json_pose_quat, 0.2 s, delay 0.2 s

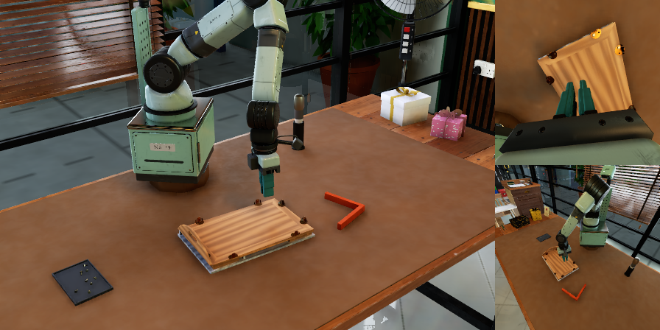R 318 -241 111, 4 2 -100, 43 -90 0, 11. Camera 485 -1601 875, -14 88 -45, 99 15 -2
{"arm": {"position": [0.318, -0.241, 0.111], "rotation": [0.006, -0.975, -0.221, -0.020], "gripper": 0.011}}

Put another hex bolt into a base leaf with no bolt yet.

{"arm": {"position": [0.285, -0.287, 0.118], "rotation": [-0.001, -0.996, -0.077, 0.032]}}
